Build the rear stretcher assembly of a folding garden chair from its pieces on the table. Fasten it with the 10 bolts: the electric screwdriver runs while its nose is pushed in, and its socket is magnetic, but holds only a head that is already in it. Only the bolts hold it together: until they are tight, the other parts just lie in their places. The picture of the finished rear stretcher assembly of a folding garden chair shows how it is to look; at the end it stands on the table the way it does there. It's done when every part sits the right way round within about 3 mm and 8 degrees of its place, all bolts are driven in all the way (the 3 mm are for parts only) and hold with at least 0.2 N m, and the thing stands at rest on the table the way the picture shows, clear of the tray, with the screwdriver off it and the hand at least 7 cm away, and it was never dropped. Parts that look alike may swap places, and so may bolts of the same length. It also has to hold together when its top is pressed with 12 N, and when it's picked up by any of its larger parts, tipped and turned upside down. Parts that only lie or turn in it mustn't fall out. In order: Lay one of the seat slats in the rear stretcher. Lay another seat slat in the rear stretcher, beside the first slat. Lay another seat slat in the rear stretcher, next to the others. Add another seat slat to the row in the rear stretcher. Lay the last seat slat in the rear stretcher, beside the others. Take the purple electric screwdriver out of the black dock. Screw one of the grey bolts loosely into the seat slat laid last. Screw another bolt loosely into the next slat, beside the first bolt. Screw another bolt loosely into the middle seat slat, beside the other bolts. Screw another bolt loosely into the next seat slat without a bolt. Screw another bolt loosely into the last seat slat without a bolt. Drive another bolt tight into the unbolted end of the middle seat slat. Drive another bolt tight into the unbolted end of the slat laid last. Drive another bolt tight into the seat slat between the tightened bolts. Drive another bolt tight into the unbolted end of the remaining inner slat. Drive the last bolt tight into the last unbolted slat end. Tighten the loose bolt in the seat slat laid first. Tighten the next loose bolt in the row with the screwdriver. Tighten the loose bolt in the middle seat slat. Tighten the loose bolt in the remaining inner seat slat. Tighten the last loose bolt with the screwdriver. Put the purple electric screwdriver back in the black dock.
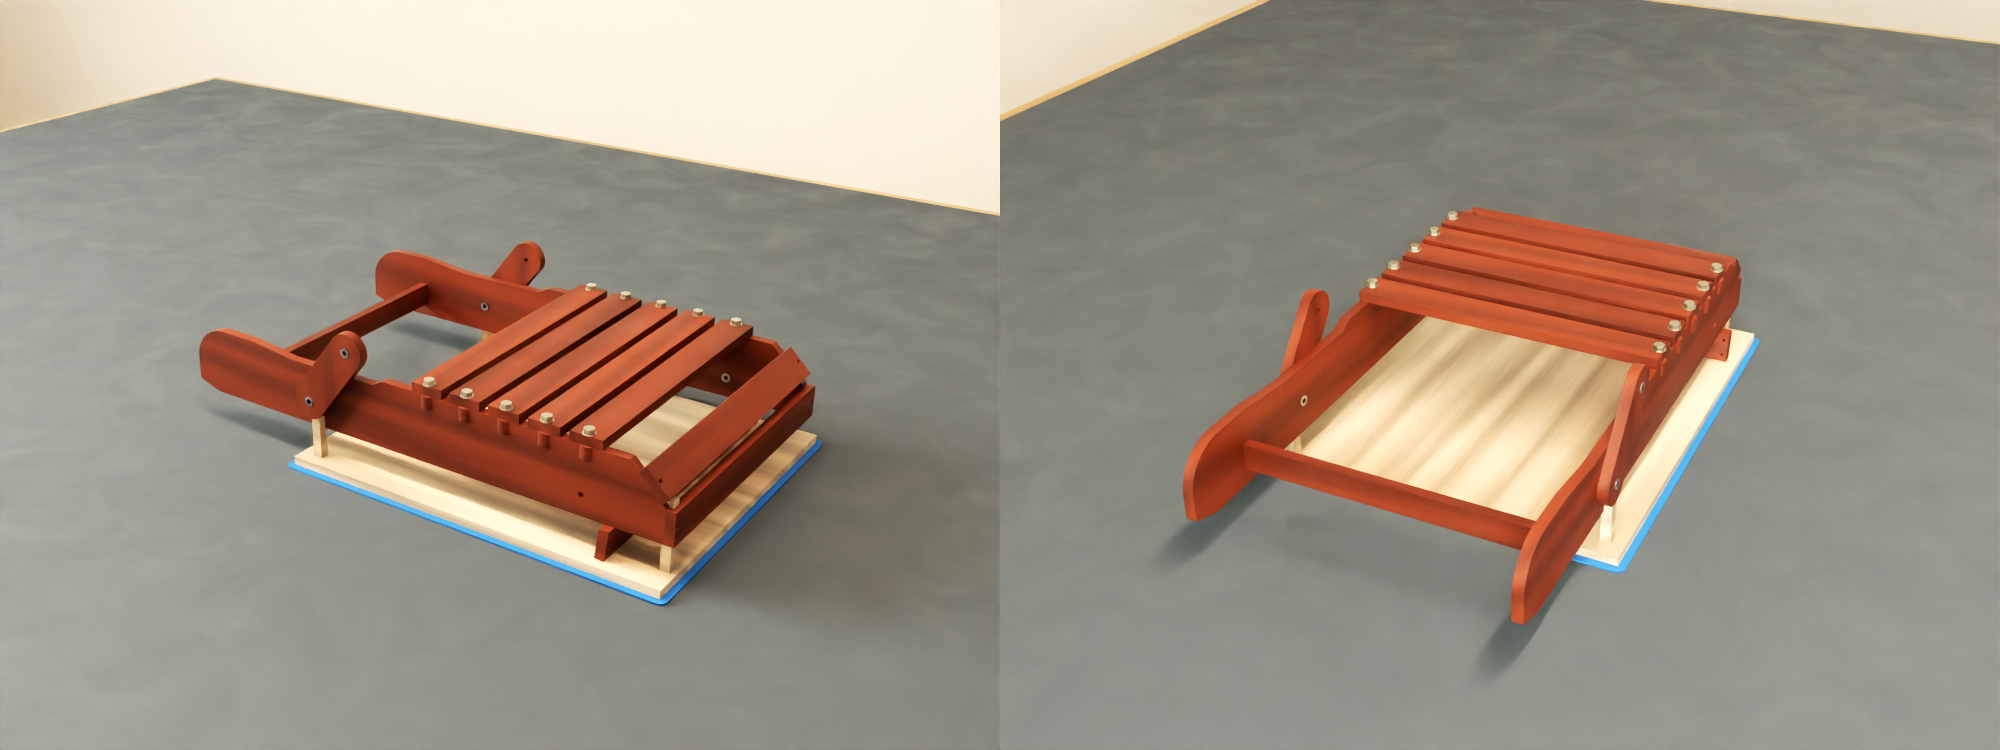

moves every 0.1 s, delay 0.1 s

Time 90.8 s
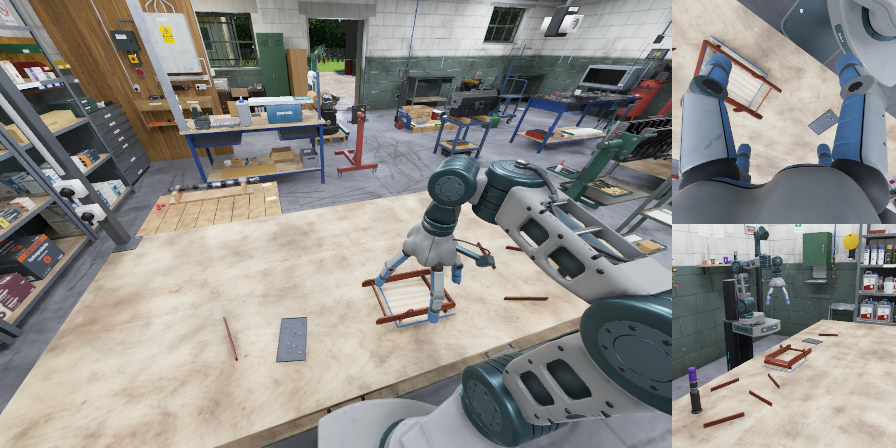C538 R548610332500600500400500497160t500407658i593500658m500593658r407500658e575554270 E497538

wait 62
E489502
E465508
E433515
E401521
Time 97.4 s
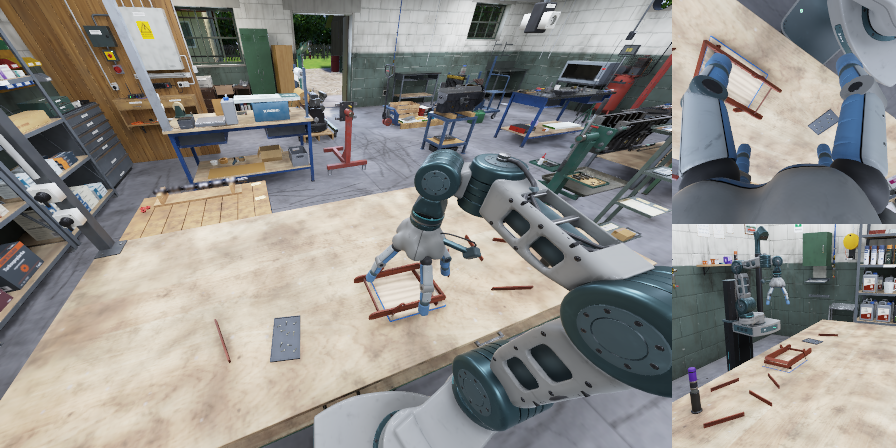C539 R539609336500600500401500489160t500407658i593500658m500593658r407500658e571553277 E493539

E375527
E358531
E352532
E356531
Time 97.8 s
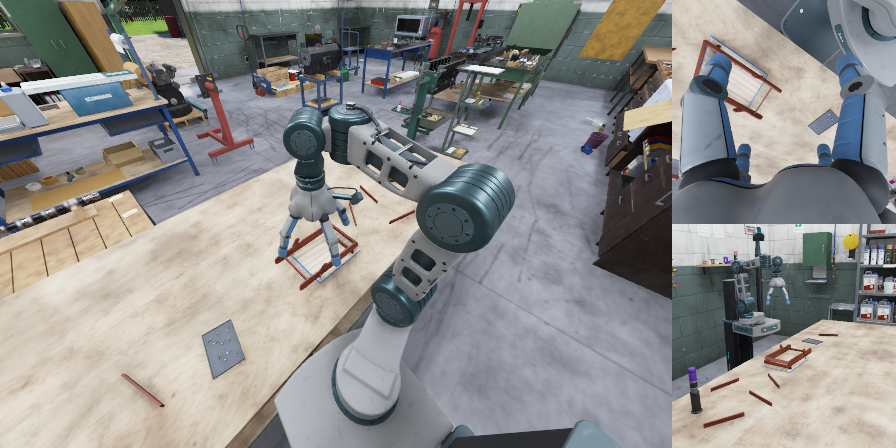C545 R476607344500600500421500439160t500407658i593500658m500593658r407500658e535551309 E461546

E372528
E396522
E429515
hold
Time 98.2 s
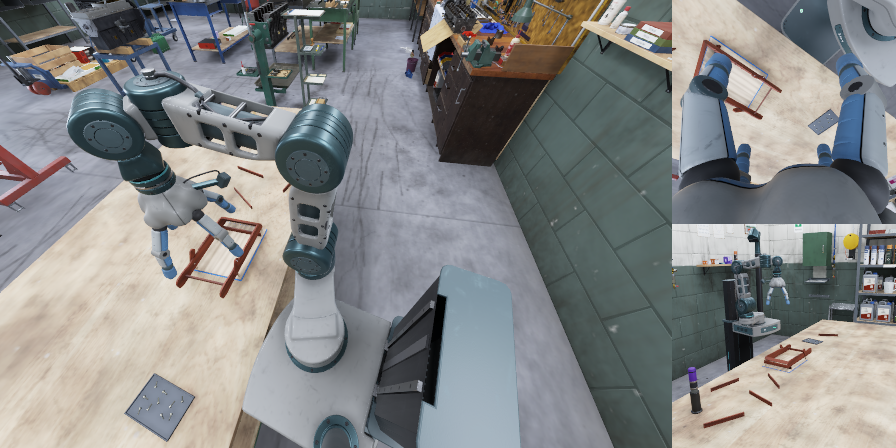C552 R419604318500600500464500407160t500407658i593500658m500593658r407500658e487548319 E430553

hold
hold
hold
hold
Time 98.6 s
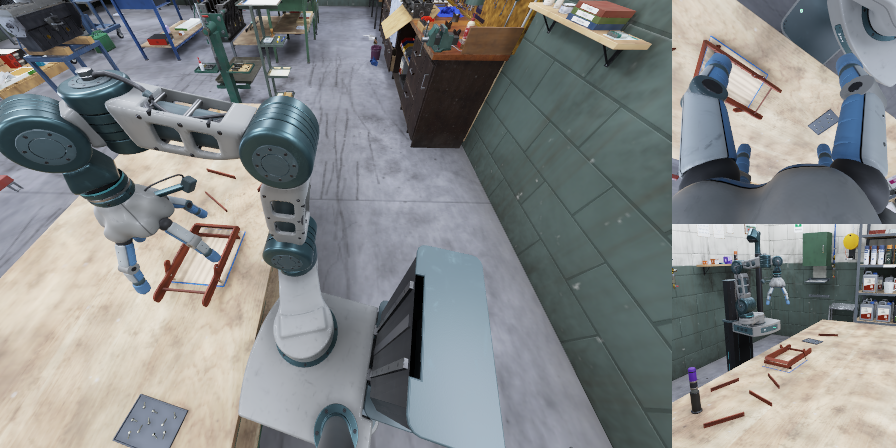C553 R412604311500600500473500404160t500407658i593500658m500593658r407500658e479548318 E425554

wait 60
B500500503
R499500498500499500500 B500500508
R498500495500498500500 B501500514
R497500493500498500500 B501500521
R496500492500498500500 B501500527
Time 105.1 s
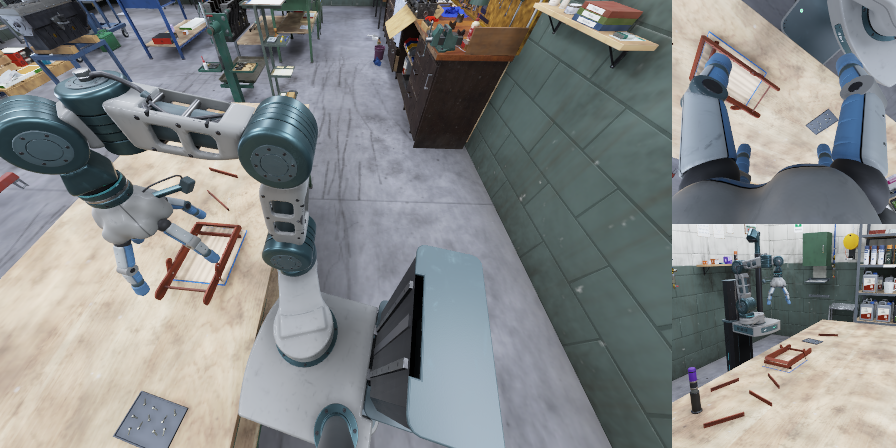C553 R411604310500600500474500403160t500407658i593500658m500593658r407500658e479548318 E425554

R497500492500497500500 B502500532
R497500492500497500500 B502500537
R497500493500497500500 B502500542
R498500493 B502500547
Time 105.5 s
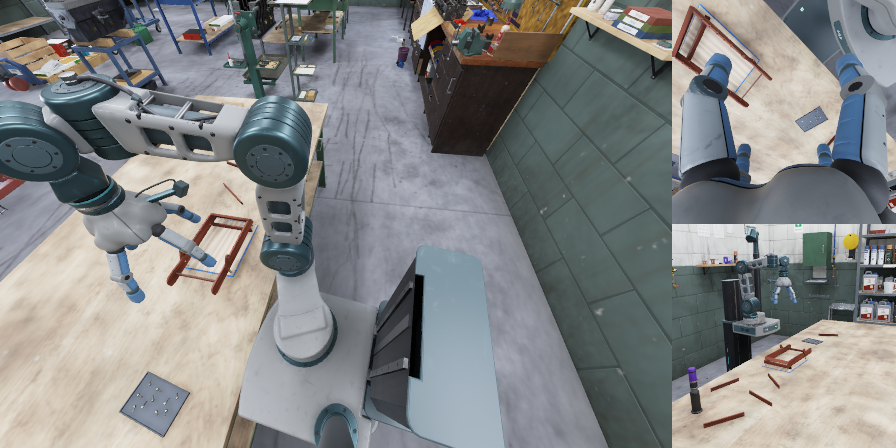C553 R410604306500600500478500403160t500407658i593500658m500593658r407500658e477548318 E425554

R497500493500498500500 B503500552
R497500493500498500500 B503500557
R498500493500497500500 B503500561
R499500494 B503500565
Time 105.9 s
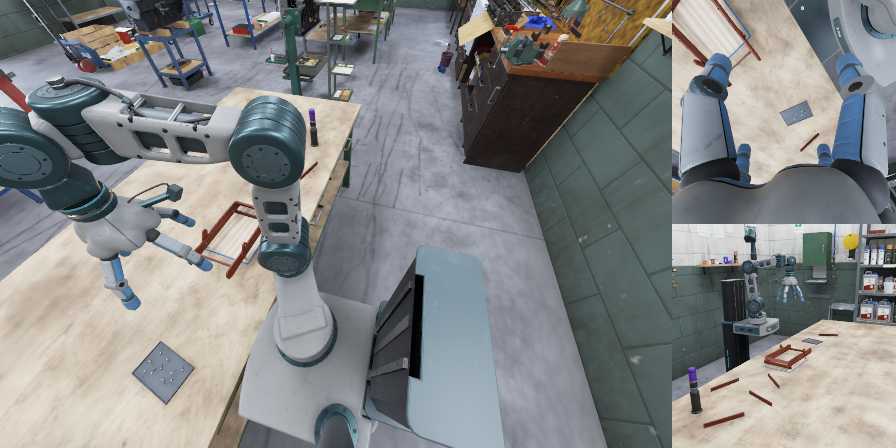C553 R409604303500600500481500402160t500407658i593500658m500593658r407500658e476548318 E425554

R498500494500498500500 B503500569
R498500494500498500500 B503500572
R498500495500498500500 B504500575
R499500496 B504500578
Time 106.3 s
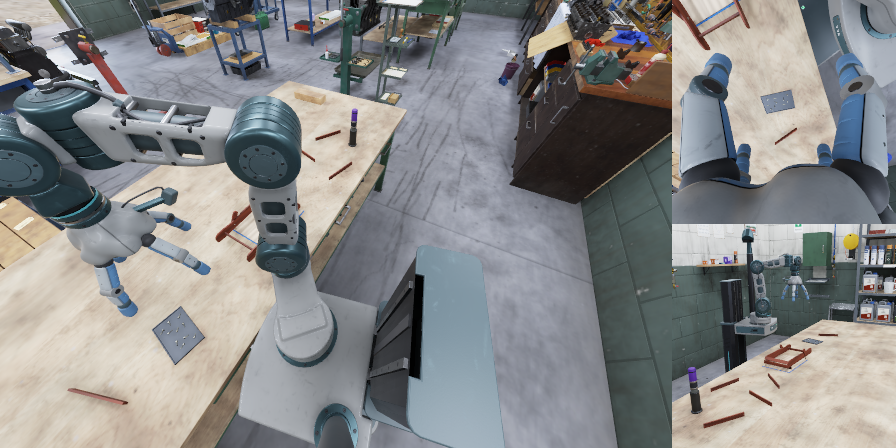C553 R408604301500600500484500401160t500407658i593500658m500593658r407500658e474548318 E425554

R499500496500499500500 B504500580
R499500496 B504500582
R499500497500499500500 B504500583
R499500498500499500500 B504500584
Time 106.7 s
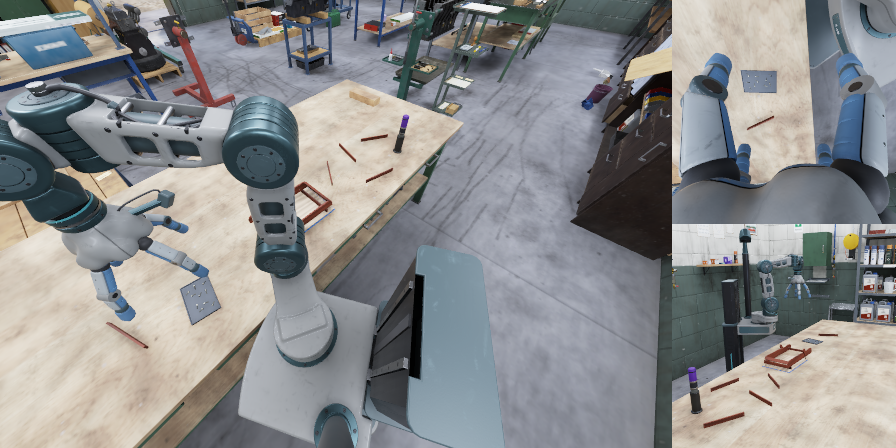C553 R408604299500600500486500401160t500407658i593500658m500593658r407500658e473548318 E425554

R500499498 B504500585
B504500585
R500500499 B505500584
R500500500 B505500583
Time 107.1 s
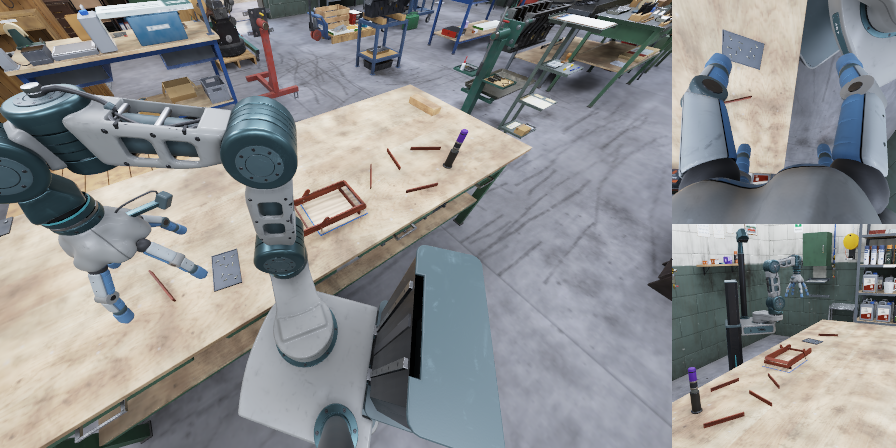C553 R407604298500600500487500401160t500407658i593500658m500593658r407500658e473548318 E425554

R500500501 B504500582
B504500581
R501500502 B504500578
R500500503500501500500 B504500576
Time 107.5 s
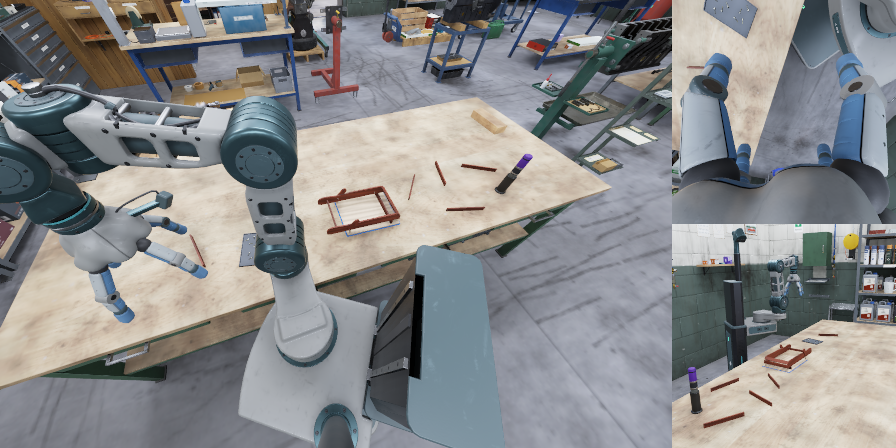C553 R407604299500600500487500401160t500407658i593500658m500593658r407500658e472548318 E425554

R501500503 B504500573
R502500503500501500500 B503500569
R501500504500502500500 B503500565
R502499505 B503500561
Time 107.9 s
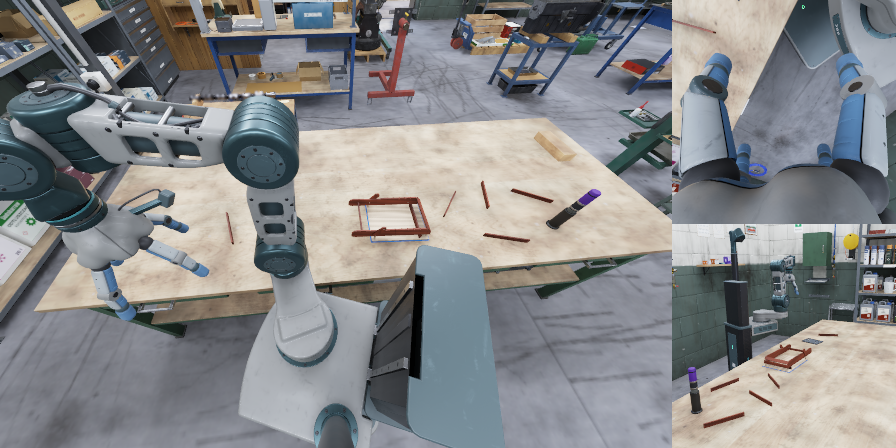C553 R408604300500600500485500401160t500407658i593500658m500593658r407500658e474548318 E425554

R502500506500502500500 B503500557
R502500506500502500500 B503500552
R502500506500502500500 B503500547
R502500507500502500500 B502500542
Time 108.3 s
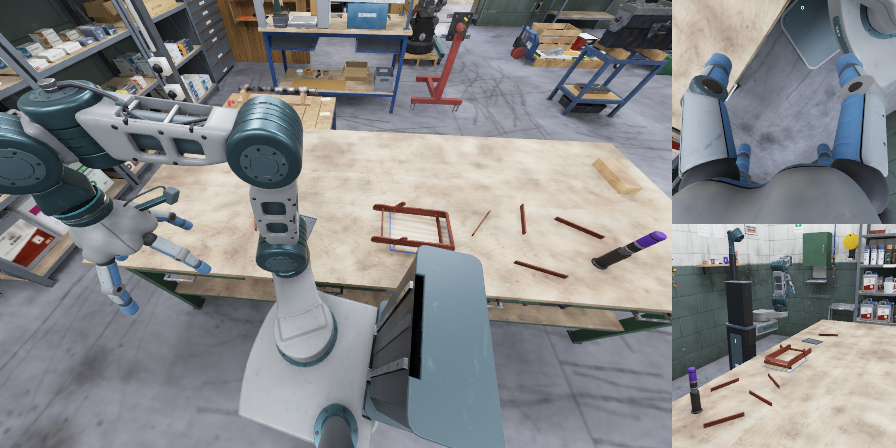C553 R409604302500600500482500402160t500407658i593500658m500593658r407500658e475548318 E425554

R502500507500502500500 B502500537
R503499507500502500500 B502500531
R503499507500503500500 B501500525
R503500508500503500500 B501500519
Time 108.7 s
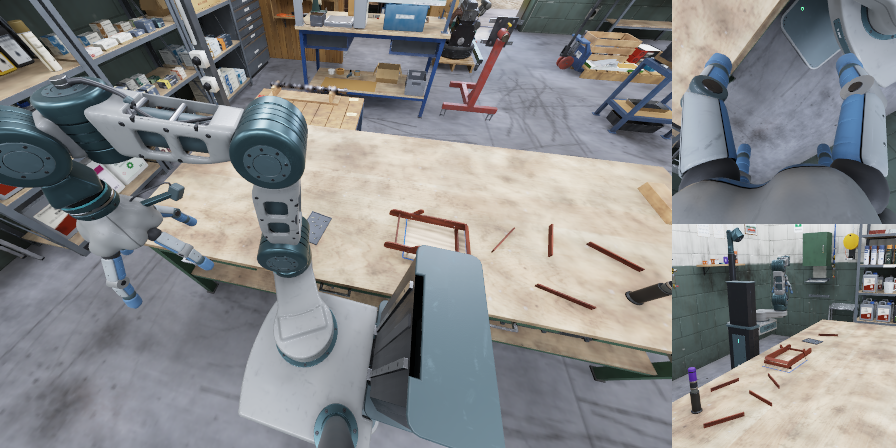C553 R410604305500600500479500402160t500407658i593500658m500593658r407500658e476548318 E425554

R503500508500503500500 B501500513
R502500508500502500500 B501500507
R503500508500502500500
R504500507500503500500
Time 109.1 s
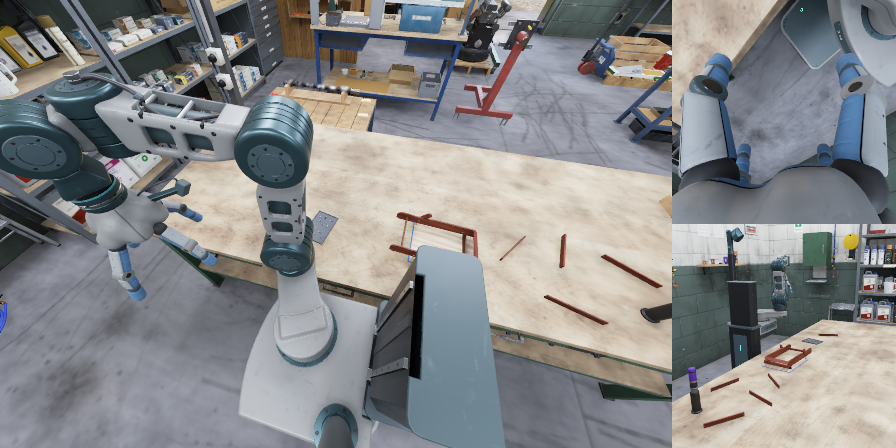C553 R411604308500600500475500403160t500407658i593500658m500593658r407500658e478548318 E425554

R502500505
R501499502
hold
hold
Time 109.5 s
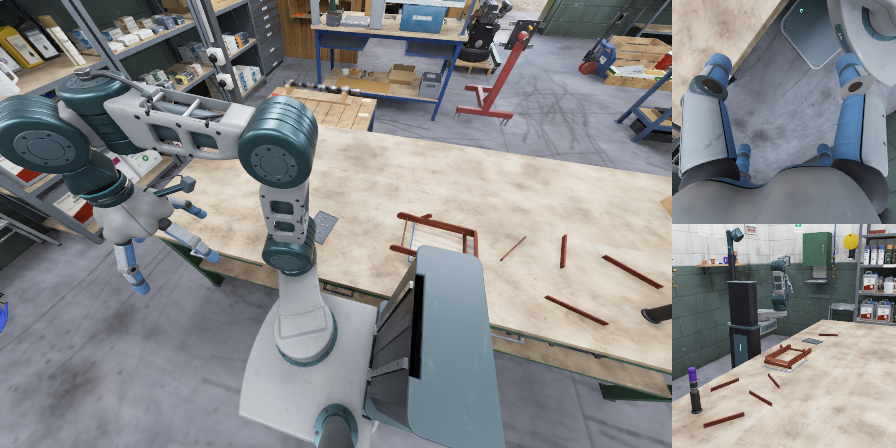C553 R412604311500600500473500404160t500407658i593500658m500593658r407500658e479548318 E425554

R500500500
hold
hold
hold
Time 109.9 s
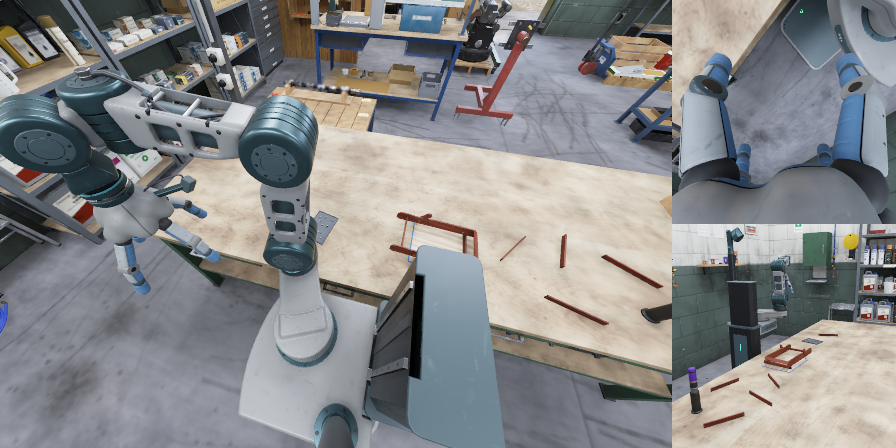C553 R412604311500600500473500404160t500407658i593500658m500593658r407500658e479548318 E425554

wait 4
Ri506500497r494500497
Ri517500491r483500491
Ri519500490r481500490
Ri521500487r479500487
Ri517500488r483500488
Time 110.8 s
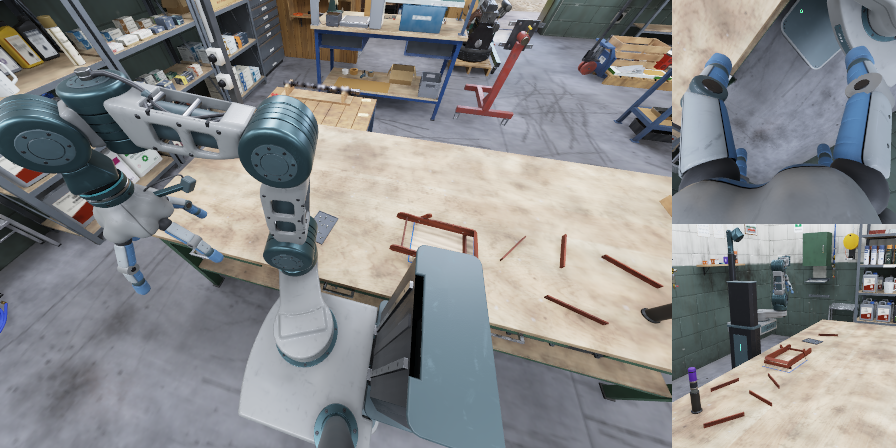C553 R412604311500600500473500404160t500407658i606500651m500593658r394500651e479548318 E425554

Ri513500490r487500490
hold
hold
hold
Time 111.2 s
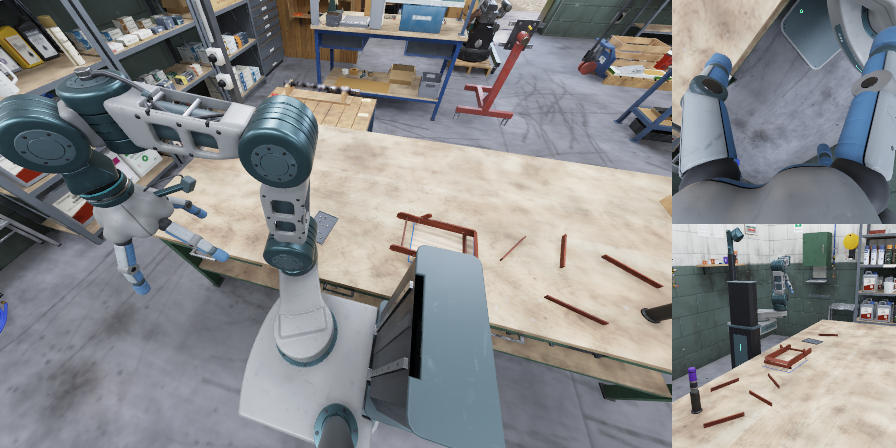C553 R412604311500600500473500404160t500407658i623500639m500593658r377500639e479548318 E425554

hold
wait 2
R497501502500501500500
R492503506499503500500
R487506510498506499500
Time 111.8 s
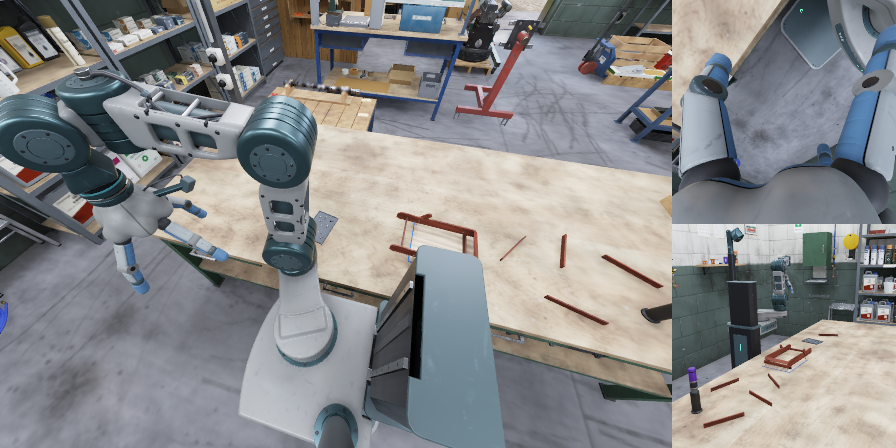C553 R411604311500600500472500404160t500407658i624500638m500593658r376500638e479548318 E425554

R484508514498508499500
R480509519497510500500
R476511525497511500500
R474514532497513501500e478500501
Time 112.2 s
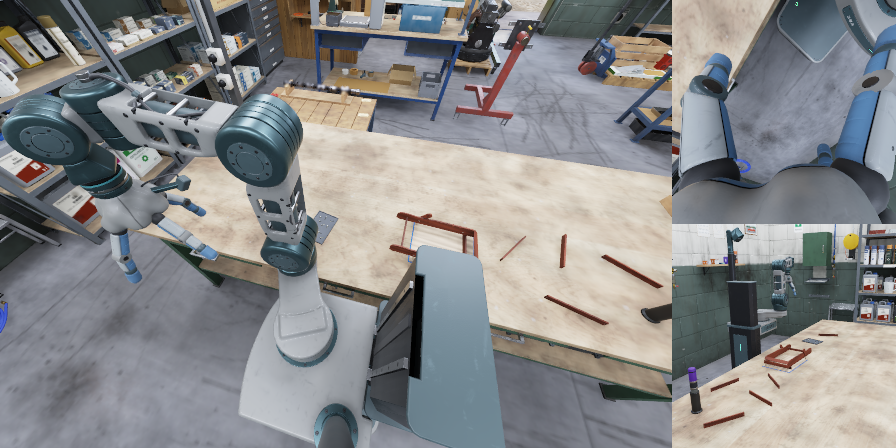C553 R404609318501600495460496408160t500407658i624500638m500593658r376500638e473547318 E425554

R473517539497516501500
R474519545497517501500e475501506
R478521554498518502500
R482524560499519502500e476503513
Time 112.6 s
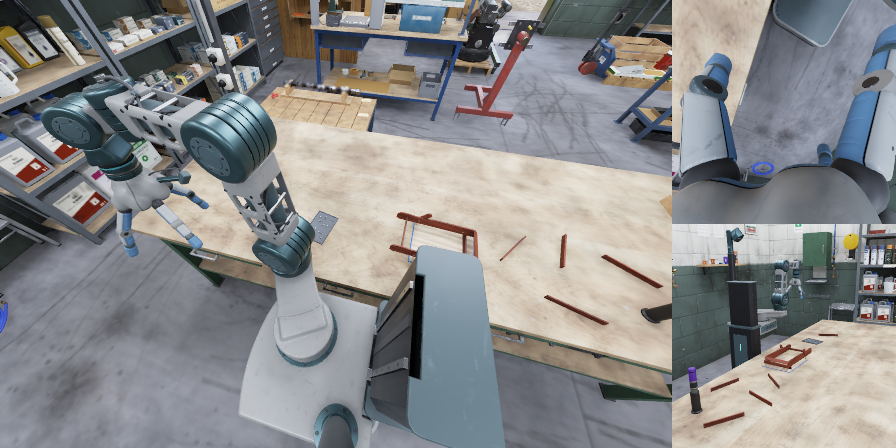C553 R393617336499599489440491420160t500407658i624500638m500593658r376500638e461548321 E425554

R489527566500521502500e476505515
R496530569501521501500e478506517
R505532572502521501500e481507521
R515533572503521501500e485508522
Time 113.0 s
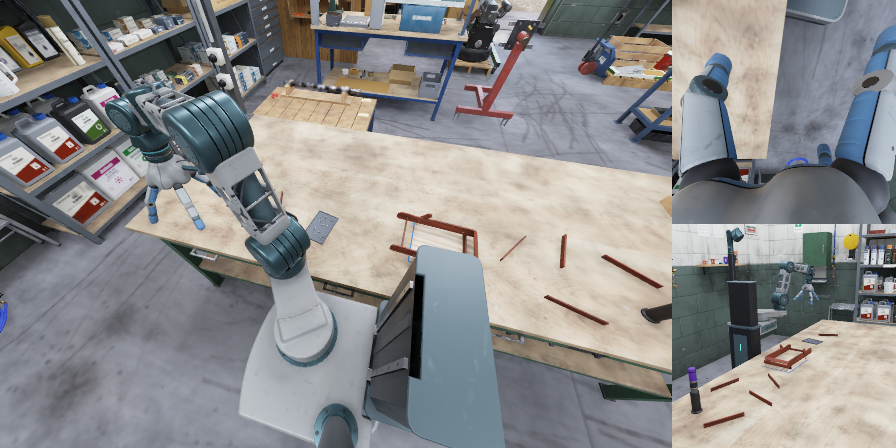C553 R390629364495599488420489442160t500407658i624500638m500593658r376500638e450550329 E425554

R525533569503520500500e489509523
R533534564504519499500e493509523
R540533559504519498500e496509522
R545532552504517498500e499510521
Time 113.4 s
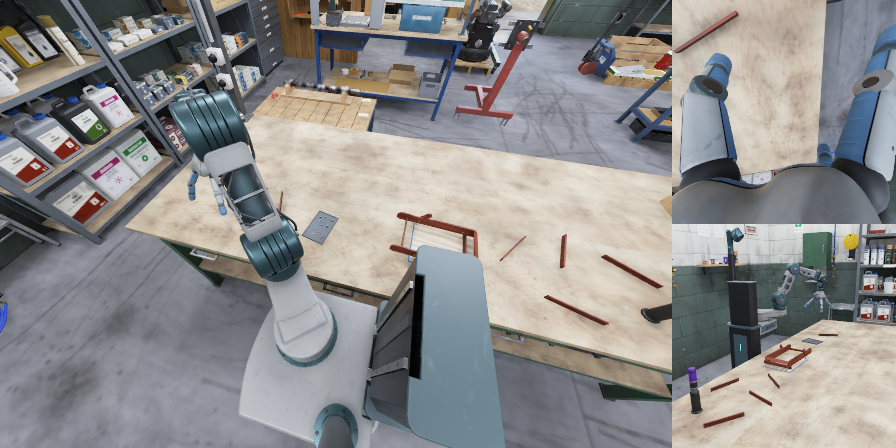C553 R401644392493599493406491467160t500407658i624500638m500593658r376500638e445554340 E425554

R547530544504515497500
R547527535504514496500e504509516
R546524528503513496500e503509512
R540521520503510497500
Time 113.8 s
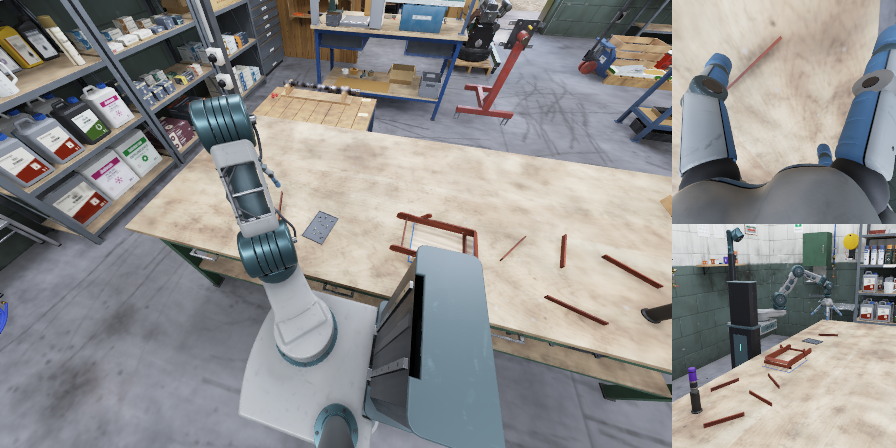C553 R421656409496600497401495488160t500407658i624500638m500593658r376500638e446559349 E425554

R534517515502508497500e504506508
R528512511501506497500
R517508506501504498500
R510504503
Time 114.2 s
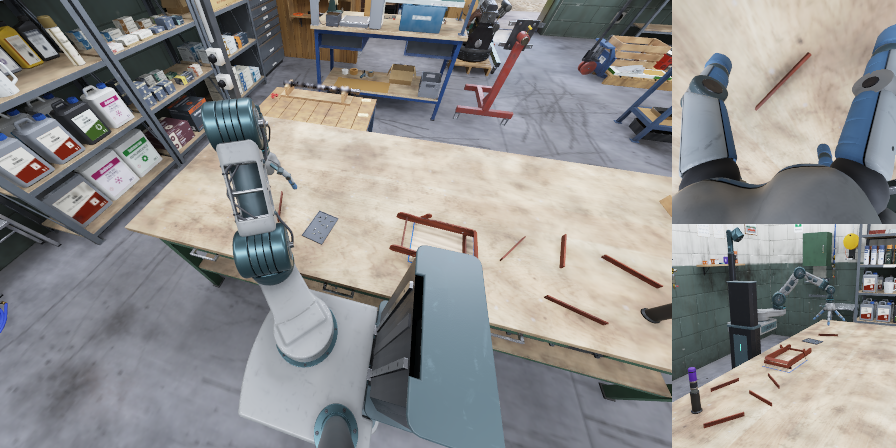C553 R435663415499600499400499499160t500407658i624500638m500593658r376500638e449562354 E425554

R504501500501501499500
hold
hold
hold
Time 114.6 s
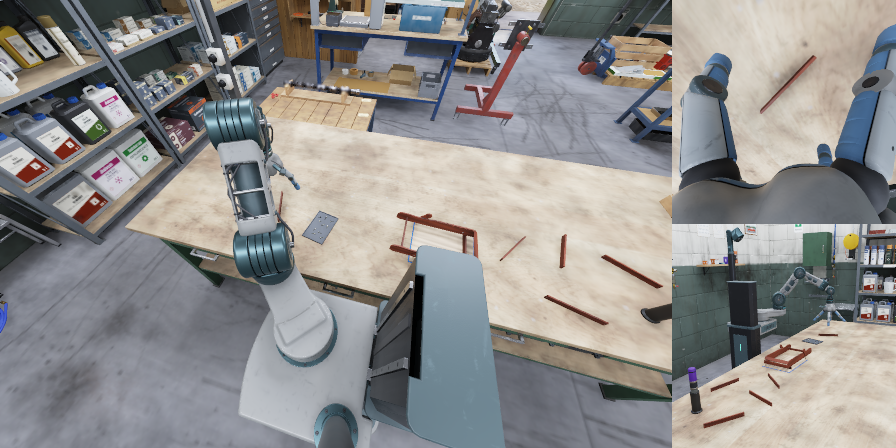C553 R437664416500600500400500500160t500407658i624500638m500593658r376500638e449562354 E425554

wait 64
Rt500504500m500496500
R500503500t500512500m500488500
R500508501
R500514501t500511500m500489500
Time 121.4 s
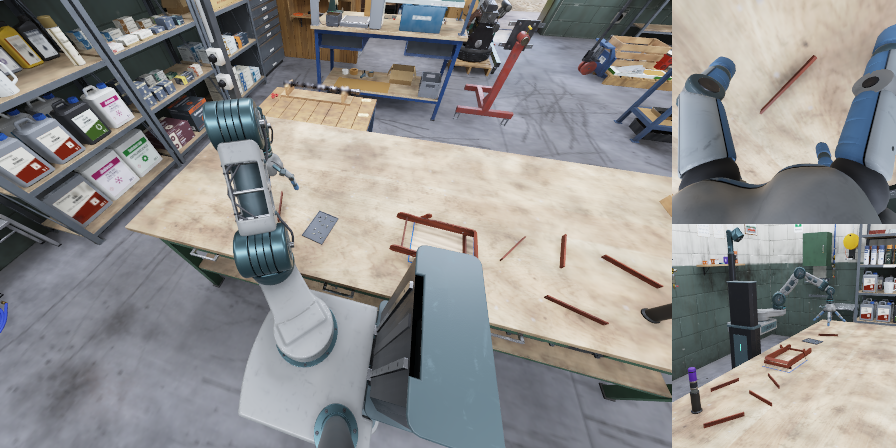C553 R437665416500600500400500500153t500415658i624500638m500586658r376500638e449563355 E425554

R500519500t500511500m500490500
R500525500t500511500m500489500
R500528500t500511500m500489500
R500526500t500511500m500490500
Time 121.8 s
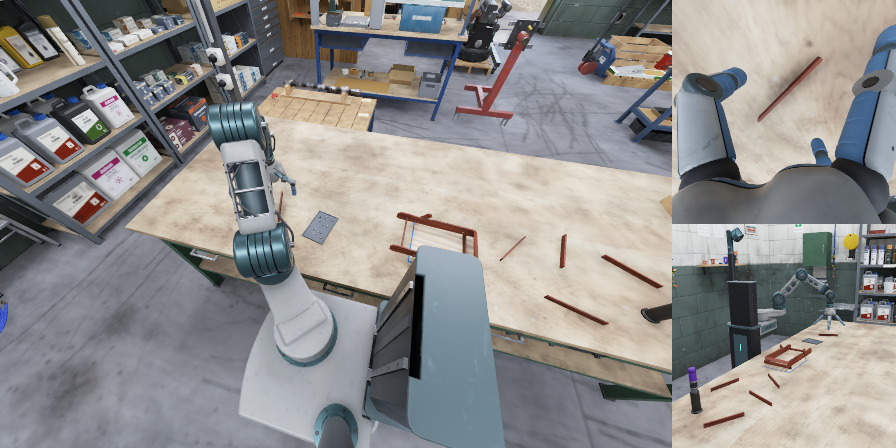C553 R437674416500600500400500500127t500428658i624500638m500574658r376500638e448566358 E425554

R499522500t500511500m500490500
R500517500t500511500m500489500
R500512500t500511500m500489500
R500506499t500512500m500489500
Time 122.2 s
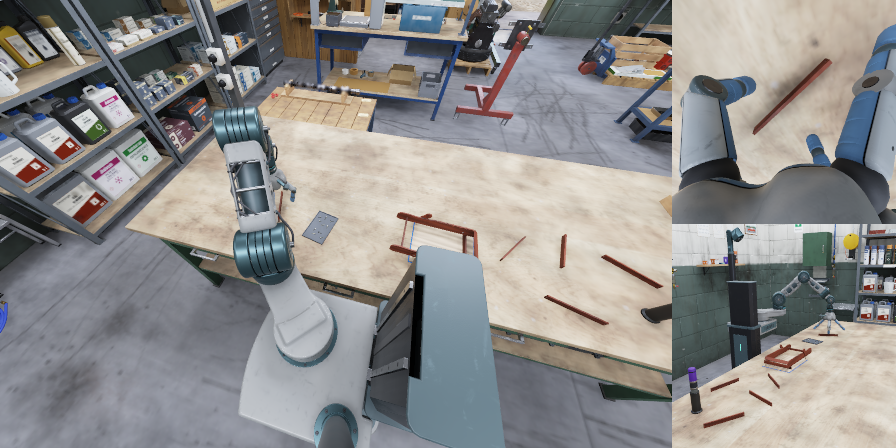C553 R437683416500600500400500500101t500441658i624500638m500562658r376500638e448570362 E425554

R500502499t500512500m500489500
Rt500512500m500488500
Rt500513499m500488499
Rt500513499m500487499
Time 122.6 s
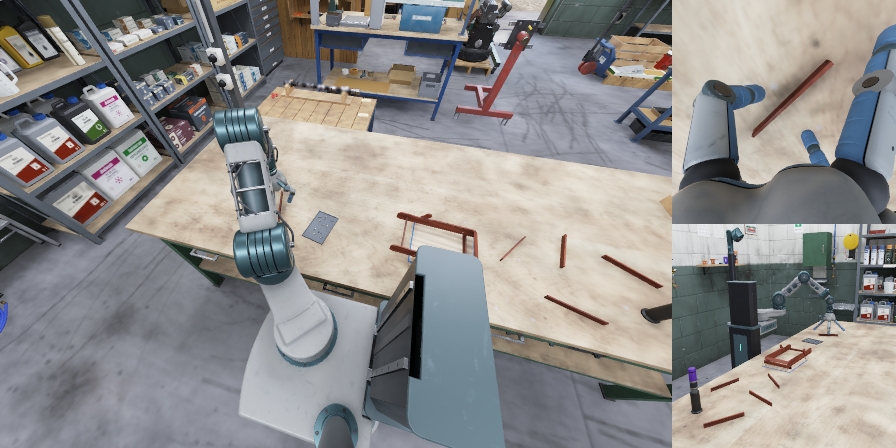C553 R437684416500600500400500500074t500456658i624500638m500549658r376500638e447571363 E425554

Rt500513500m500487500
Rt500510500m500488500
Rt500504500m500488500
Rt500503499m500496499
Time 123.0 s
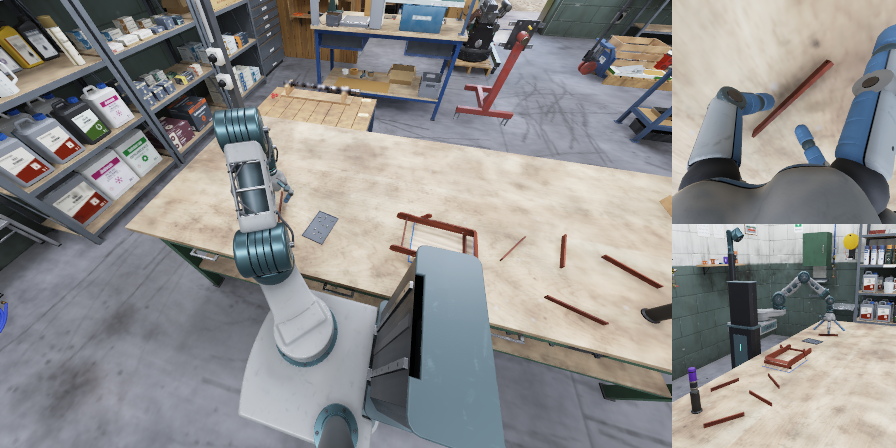C553 R437684416500600500400500500045t500471658i624500638m500535658r376500638e447571363 E425554

Rt500511496i498500502m500485494r502500502
Rt500519492i495500505m500475488r505500505
Rt500520491i493500506m500472486r507500506
Rt500510495i493500506m500483492r507500506
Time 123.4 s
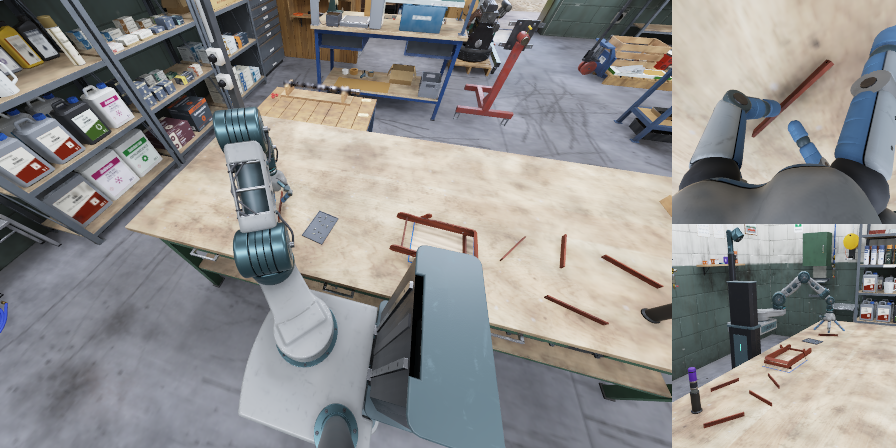C553 R437684416500600500400500500012t500485652i621500641m500516651r379500641e447571363 E425554

Rt500485507i504500496m500516509r496500496
hold
hold
hold
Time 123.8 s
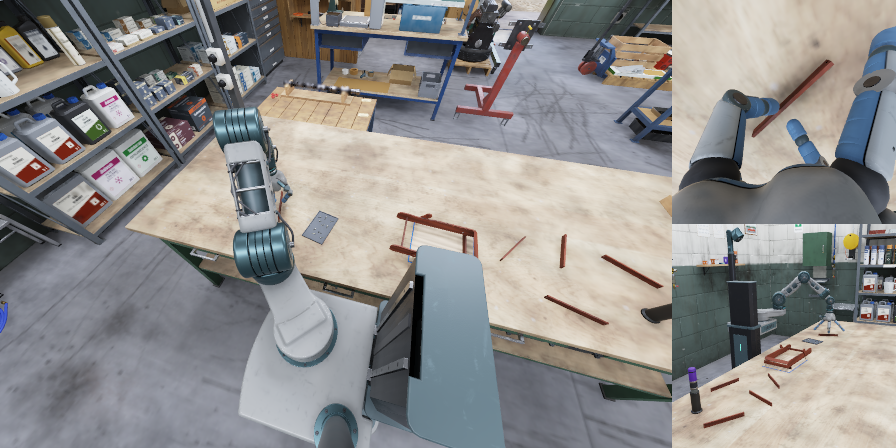C553 R437684416500600500400500500027t500475657i622500640m500522655r378500640e447571363 E425554

hold
hold
hold
Rm500501500
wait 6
R501502499500499500500
R501505498500498500500
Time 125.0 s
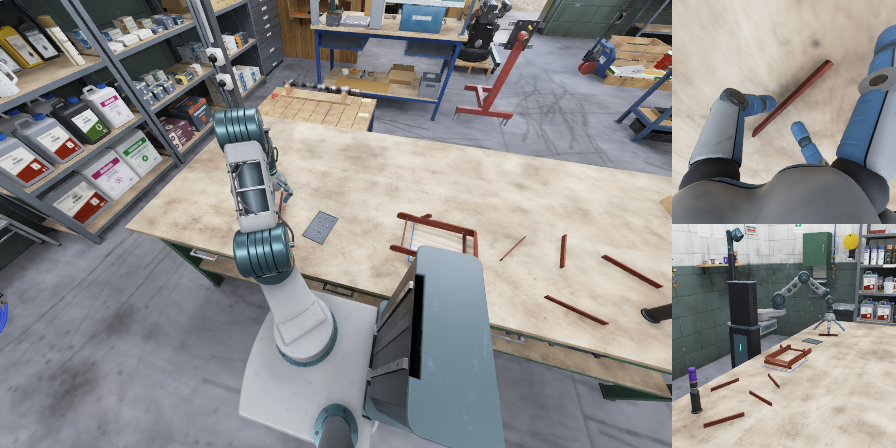C553 R437684416500600500400500500035t500473657i624500638m500528657r376500638e447571363 E425554

R501508497499498500500
R501509498500498500500
R501509499
R501508499
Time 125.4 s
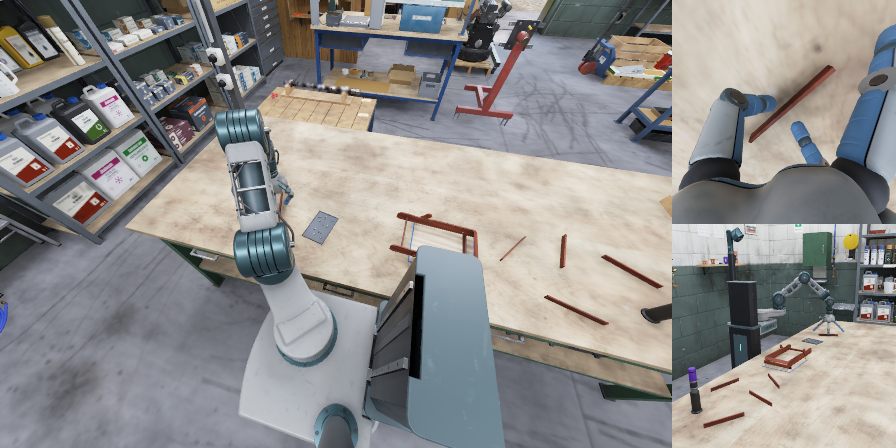C553 R437687415500600500400500497035t500473657i624500638m500528657r376500638e447572364 E425554

R500506499
R500504500t500505500m500495500
hold
Rt500505500
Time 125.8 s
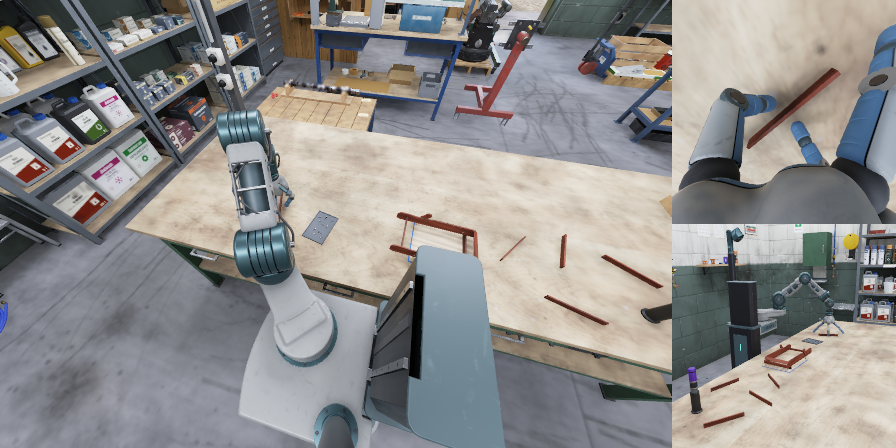C553 R437690415500600500400500497034t500474657i624500638m500527657r376500638e447573365 E425554

Rt500505500m500495500
Rt500505500m500495500
Rt500505500m500495500
Rt500505500m500495500
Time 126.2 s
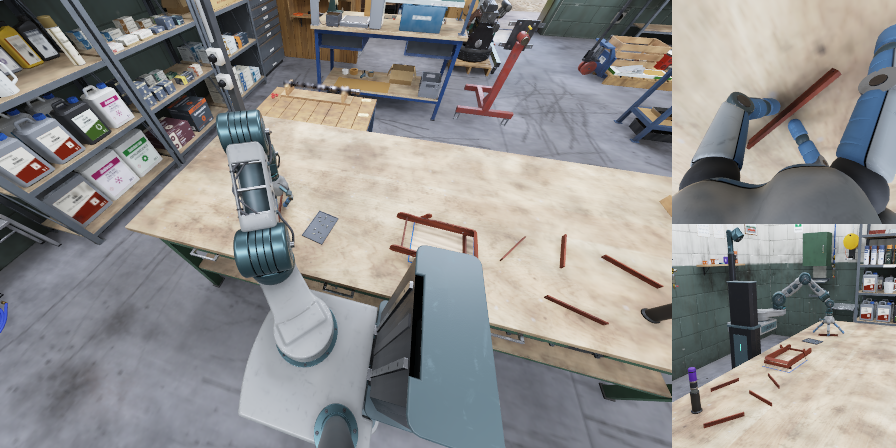C553 R437690415500600500400500497021t500481658i624500638m500521657r376500638e447573365 E425554

Rt500505500m500495500
Rt500505500m500495500
Rt500505500m500495500
Rt500505500m500495500
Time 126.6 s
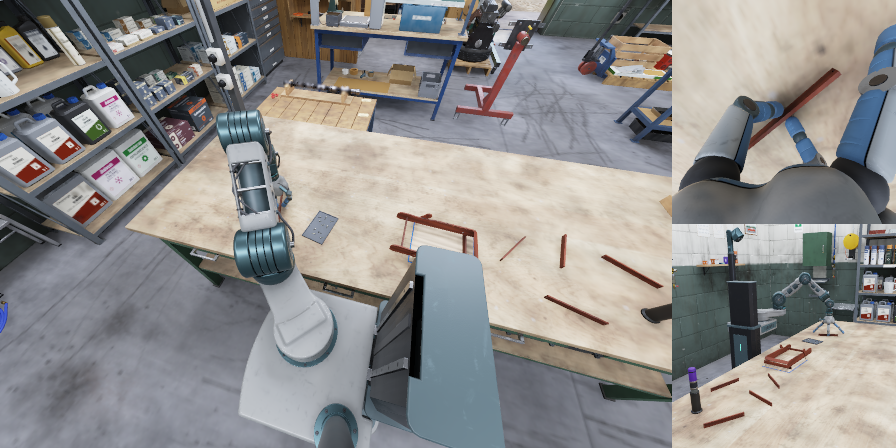C553 R437690415500600500400500497010t500487658i624500638m500515657r376500638e447573365 E425554

Rt500505500m500495500
Rm500495500
Rt500503498i499500501m500496497r501500501
Rt500504497i496500504m500493496r504500504
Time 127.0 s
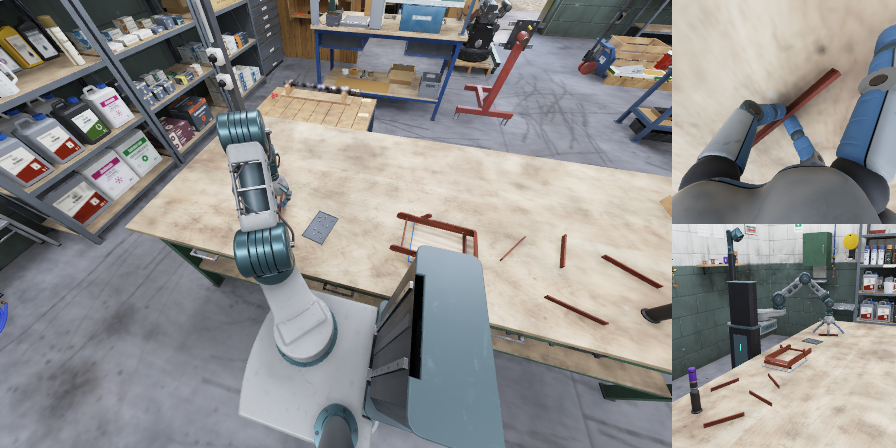C553 R437690415500600500400500497002t500491658i624500638m500512659r376500638e447573365 E425554

Ri494500505r506500505
Rt500506497i493500506m500491496r507500506
Rt500506498i493500505r507500505
Ri493500505r507500505
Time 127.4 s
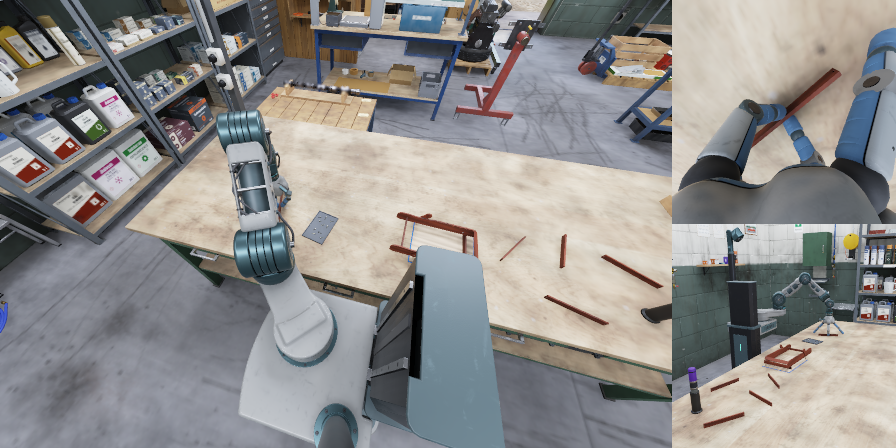C553 R437690415500600500400500497001t500491657i619500643m500511658r381500643e447573365 E425554

Ri493500505r507500505
R500499500i494500504r506500504
R499498500i495500504r505500504
R499495500i496500503r504500503
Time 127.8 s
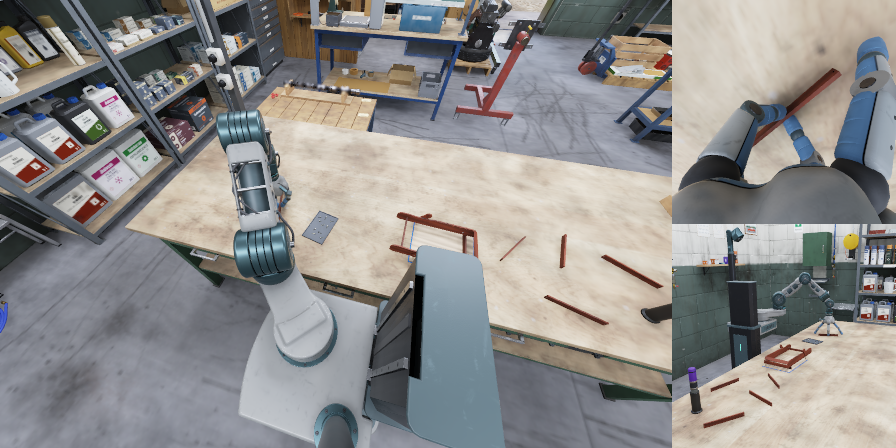C553 R437690415500600500400500497001t500491658i611500648m500511658r389500648e447573365 E425554

R499492500
R500489500
R500488500
R500488500
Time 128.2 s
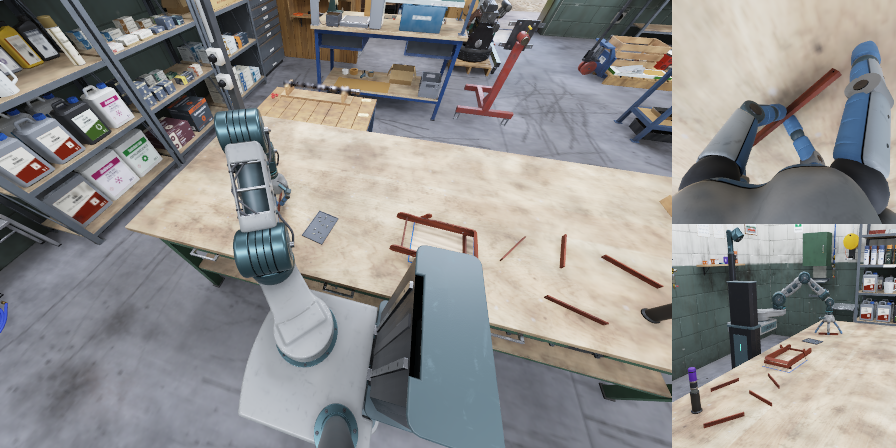C553 R437686415500600500400500497001t500491658i608500651m500511658r392500651e447572363 E425554

R500491501
R499494501
hold
R500499500
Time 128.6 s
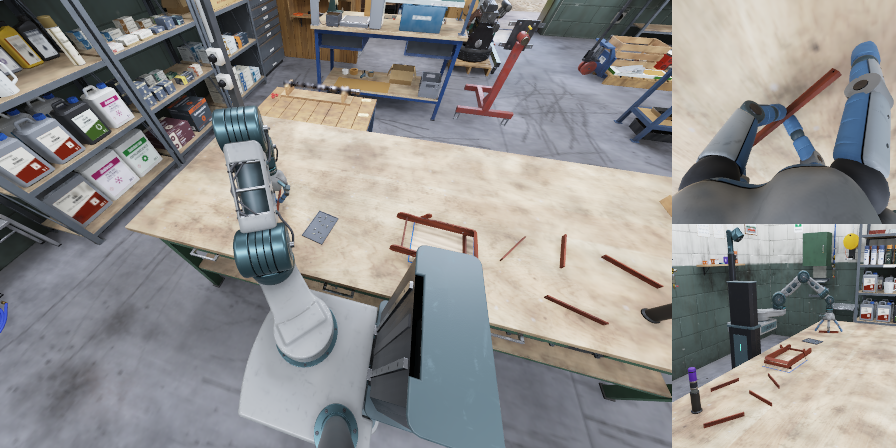C553 R437682415500600500400500497001t500491658i608500651m500511658r392500651e448570362 E425554

hold
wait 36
R500499500
R500496500
R500492500
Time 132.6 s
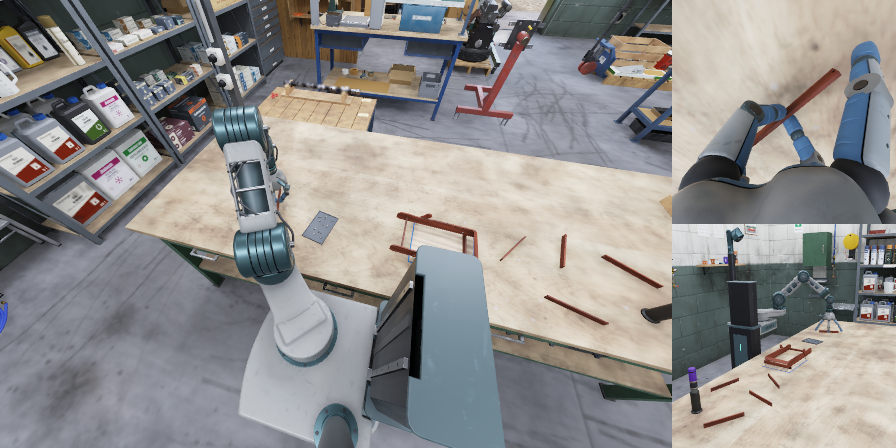C553 R437682415500600500400500497001t500491658i608500651m500511658r392500651e448570362 E425554

R500486500
R500481500
R500476500
R501472499
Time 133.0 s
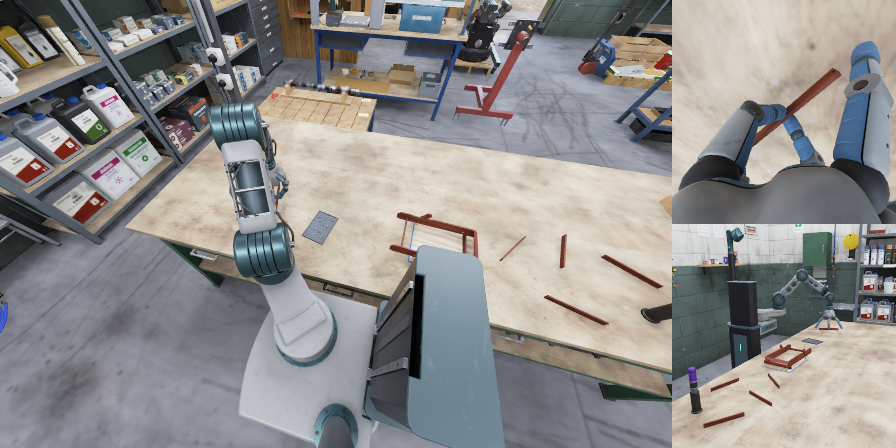C553 R437675415500600500400500497001t500491658i608500651m500511658r392500651e448567359 E425554

R501473499
R500478499
R499484500
R499489501
